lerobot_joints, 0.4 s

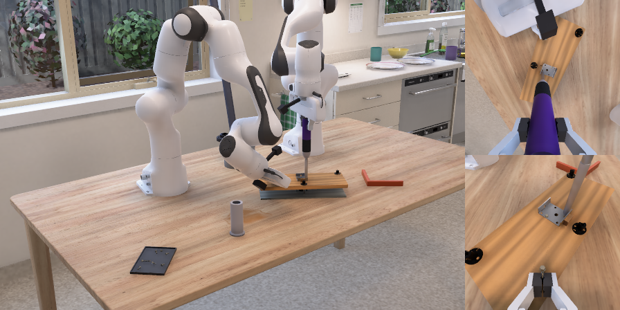R joints 30 15 -5 151 99 48 19, 382 -109 68, -6 76 -64, 100 8 0, 2. L joints 18 -3 27 133 2 50 -62, 417 5 260, 0 0 -100, -97 26 0, 30. Camera 1762 -1279 768, -77 55 -31, 59 81 -2
{"right_j1.pos": 30.4, "right_j2.pos": 15.3, "right_j3.pos": -4.9, "right_j4.pos": 150.8, "right_j5.pos": 98.7, "right_j6.pos": 47.7, "right_j7.pos": 18.6, "right_grip.pos": 2, "left_j1.pos": 17.5, "left_j2.pos": -2.8, "left_j3.pos": 27.1, "left_j4.pos": 132.9, "left_j5.pos": 2.0, "left_j6.pos": 49.6, "left_j7.pos": -61.8, "left_grip.pos": 38}

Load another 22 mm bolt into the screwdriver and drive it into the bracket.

{"right_j1.pos": 30.4, "right_j2.pos": 15.6, "right_j3.pos": -4.9, "right_j4.pos": 150.7, "right_j5.pos": 98.8, "right_j6.pos": 47.6, "right_j7.pos": 18.4, "right_grip.pos": 0, "left_j1.pos": 17.5, "left_j2.pos": -2.6, "left_j3.pos": 27.1, "left_j4.pos": 133.3, "left_j5.pos": 2.1, "left_j6.pos": 48.7, "left_j7.pos": -61.9, "left_grip.pos": 0}
